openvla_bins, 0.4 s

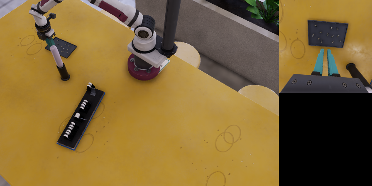R -459 -238 1386, 0 52 85, 88 40 -24, 11. Camera 1875, 0 -52 -85

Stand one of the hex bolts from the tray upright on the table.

111 107 149 125 162 191 35
